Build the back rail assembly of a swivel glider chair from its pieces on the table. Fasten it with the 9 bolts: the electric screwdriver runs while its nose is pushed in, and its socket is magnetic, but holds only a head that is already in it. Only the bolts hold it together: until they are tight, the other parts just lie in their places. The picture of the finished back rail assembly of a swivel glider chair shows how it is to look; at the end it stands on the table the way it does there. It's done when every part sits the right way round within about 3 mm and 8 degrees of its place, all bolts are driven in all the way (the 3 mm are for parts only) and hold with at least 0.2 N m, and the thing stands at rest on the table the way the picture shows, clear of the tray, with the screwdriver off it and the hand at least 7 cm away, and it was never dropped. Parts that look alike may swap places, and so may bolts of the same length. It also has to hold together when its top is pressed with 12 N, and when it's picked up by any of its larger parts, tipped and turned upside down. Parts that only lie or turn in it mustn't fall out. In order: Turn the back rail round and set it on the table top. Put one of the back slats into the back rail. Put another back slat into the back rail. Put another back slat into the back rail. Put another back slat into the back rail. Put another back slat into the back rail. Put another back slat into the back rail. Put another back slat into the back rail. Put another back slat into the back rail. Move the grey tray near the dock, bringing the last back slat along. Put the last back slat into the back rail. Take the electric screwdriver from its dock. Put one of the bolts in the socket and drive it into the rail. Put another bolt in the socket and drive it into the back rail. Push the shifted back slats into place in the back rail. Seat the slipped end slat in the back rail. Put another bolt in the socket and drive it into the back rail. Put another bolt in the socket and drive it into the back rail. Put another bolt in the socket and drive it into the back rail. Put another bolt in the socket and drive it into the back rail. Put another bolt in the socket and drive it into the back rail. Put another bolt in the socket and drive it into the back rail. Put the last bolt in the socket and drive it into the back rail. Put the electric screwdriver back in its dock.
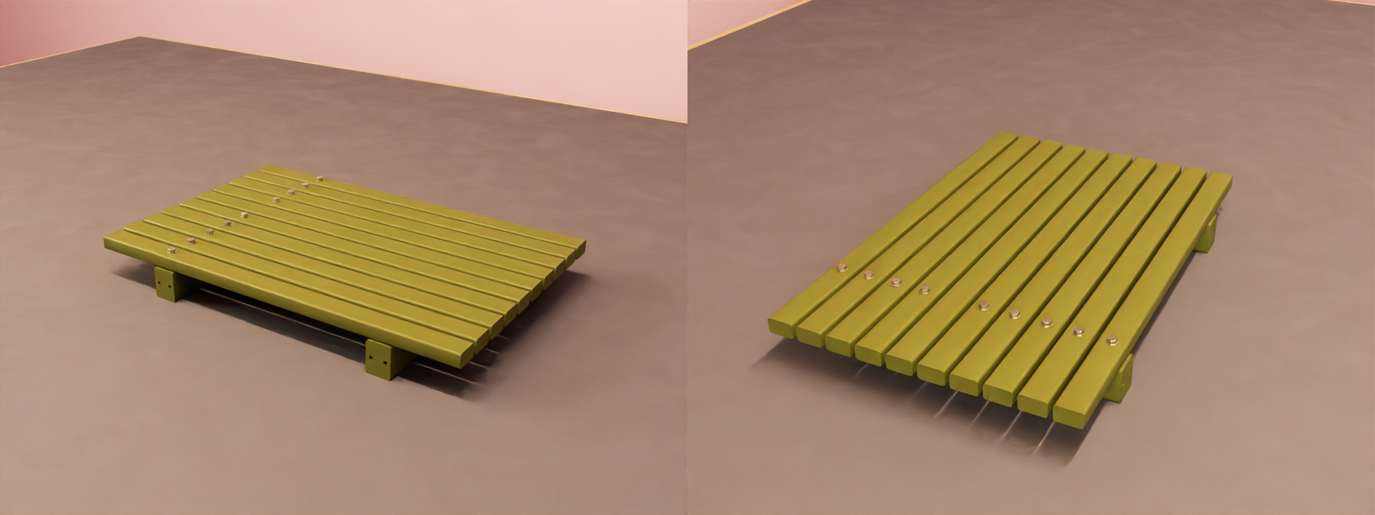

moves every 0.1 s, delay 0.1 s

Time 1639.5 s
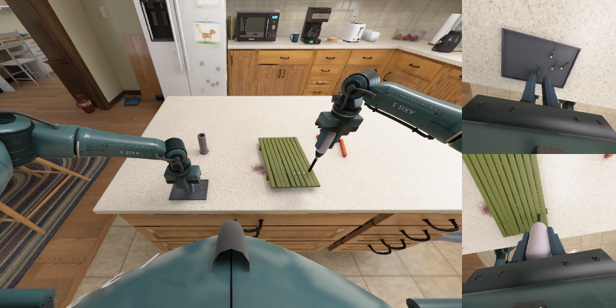C545 R584595354500600502600500503033e618546286 L461635333500600500600500500014e403543302 E500545

hold
hold
hold
hold
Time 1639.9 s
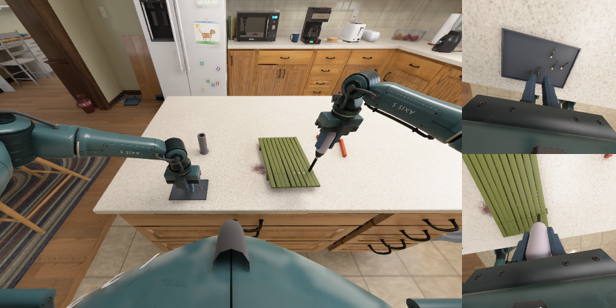C545 R584595354500600502600500503033e618546286 L461635333500600500600500500014e403543302 E500545

hold
hold
R501499500
R502499500
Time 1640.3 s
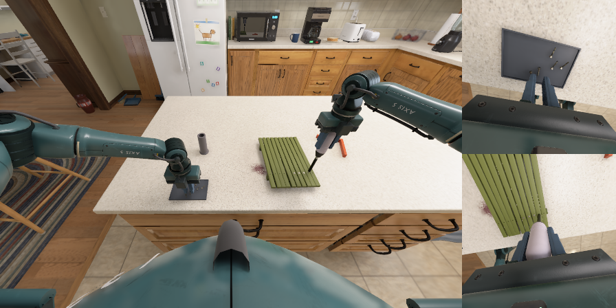C545 R584595354500600502600500503033e618546286 L461635333500600500600500500014e403543302 E500545

R502499500
hold
hold
hold
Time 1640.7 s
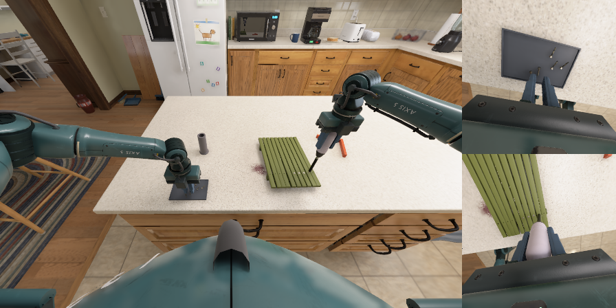C545 R585595354500600502600500503033e618546286 L461635333500600500600500500014e403543302 E500545

hold
hold
hold
hold
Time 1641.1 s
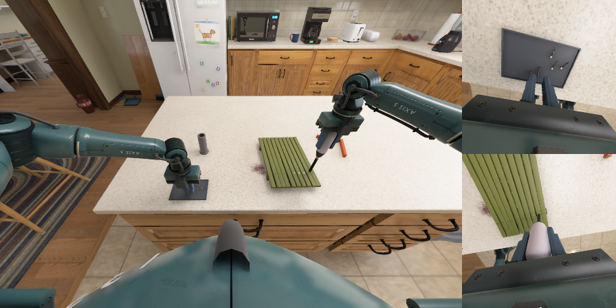C545 R585596354500600502600500503033e619546286 L461635333500600500600500500014e403543302 E500545

hold
hold
hold
hold
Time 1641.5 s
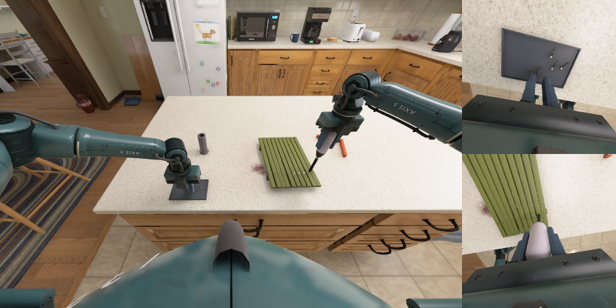C545 R585596354500600502600500503033e618546286 L461635333500600500600500500014e403543302 E500545

hold
hold
R500501500
R499504500
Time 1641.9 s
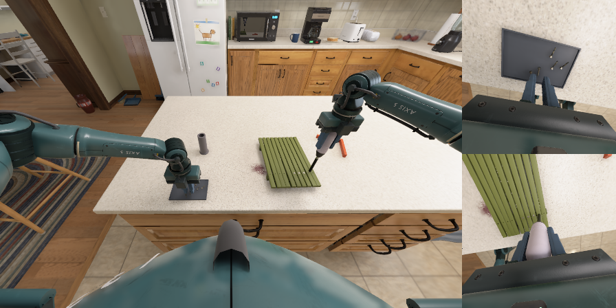C545 R585596354500600502600500503033e618546286 L461635333500600500600500500014e403543302 E500545

R499507500
R500508500
R500508500
hold
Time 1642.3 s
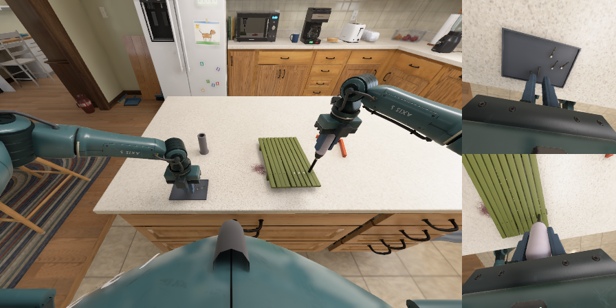C545 R585598354500600502600500503033e618547286 L461635333500600500600500500014e403543302 E500545

hold
hold
R500506500
hold
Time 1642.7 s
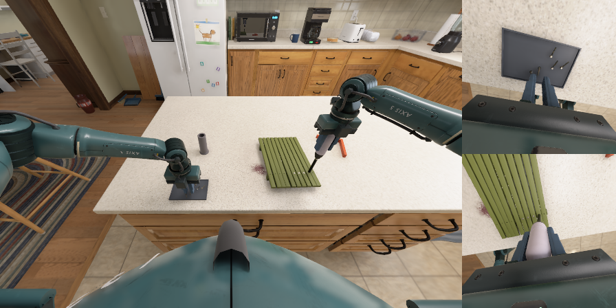C545 R585598354500600502600500503033e618547286 L461635333500600500600500500014e403543302 E500545

hold
hold
hold
hold
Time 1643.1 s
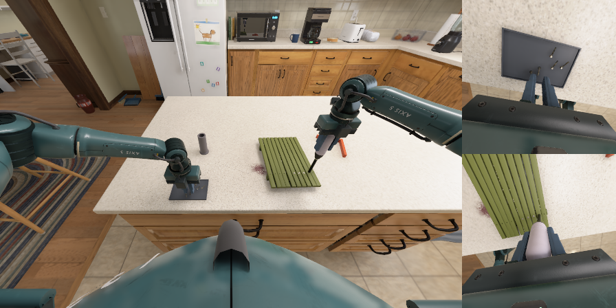C545 R585598354500600502600500503033e618547286 L461635333500600500600500500014e403543302 E500545

hold
R500506500
hold
hold
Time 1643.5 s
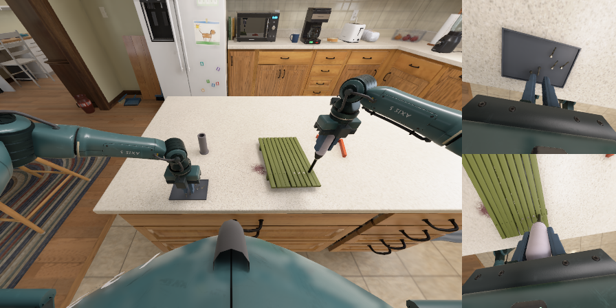C545 R585598354500600502600500503033e618547286 L461635333500600500600500500014e403543302 E500545

hold
hold
hold
Re499515499
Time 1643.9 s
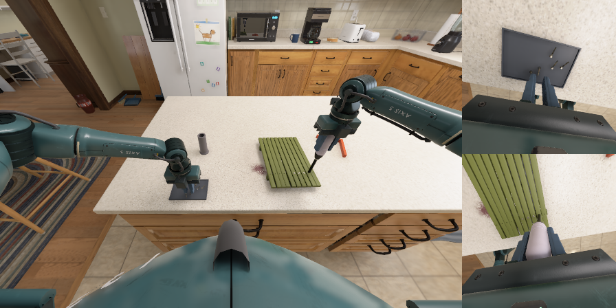C545 R585598354500600502600500503033e618547286 L461635333500600500600500500014e403543302 E500545

hold
R501506500
hold
hold
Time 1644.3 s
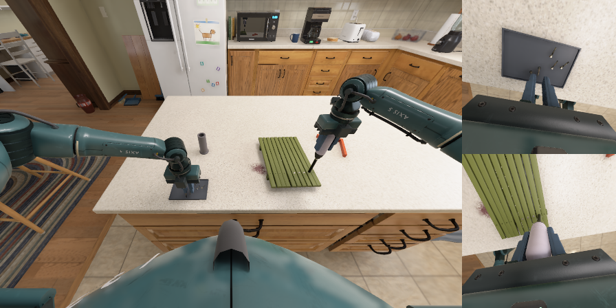C545 R585598354500600502600500503033e618550286 L461634333500600500600500500014e403543302 E500545

R500506500
hold
hold
hold
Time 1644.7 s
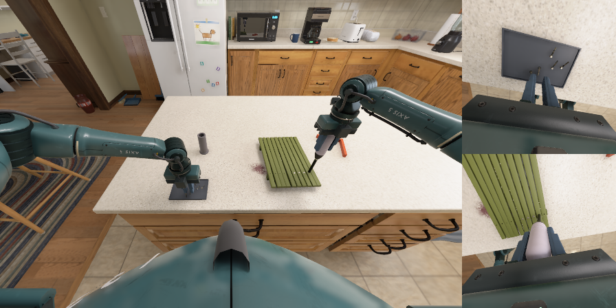C545 R585598354500600502600500503033e618550286 L461634333500600500600500500014e403543302 E500545

hold
R500506500
hold
L500501501500500500486
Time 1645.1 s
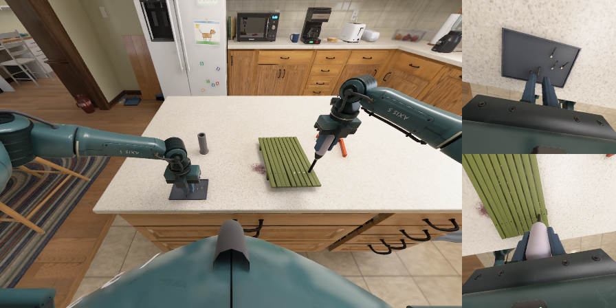C545 R585598354500600502600500503033e618550286 L461634333500600500600500500014e403543302 E500545

L499503503
L497507506
R500506500 L496509508
L496509508
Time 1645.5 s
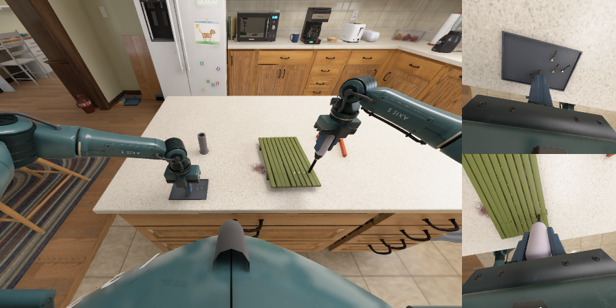C545 R585598354500600502600500503033e618550286 L460637335500600500600500500000e403545302 E500545

L497508507
L499507504
R500506500 L500505502
L500503500
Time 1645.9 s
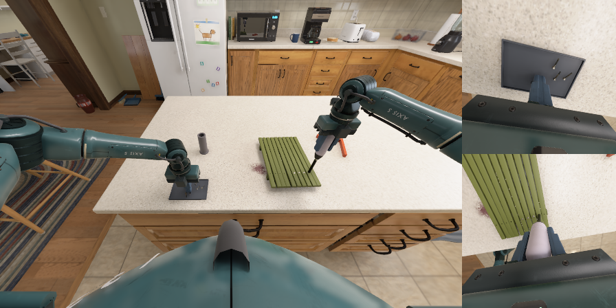C545 R585598354500600502600500503033e618550287 L459639337500600500600500500000e404546303 E500545

L501503499
L503503499
L504503500
R500506500 L504504500
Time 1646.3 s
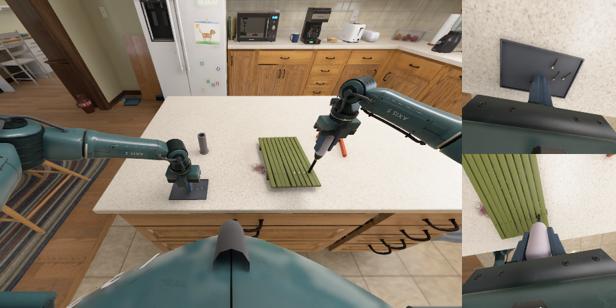C545 R585599354500600502600500503033e618550287 L460639337500600500600500500000e404546303 E500545

L504504499
L505504499
L504503499
R500506501 L501501499
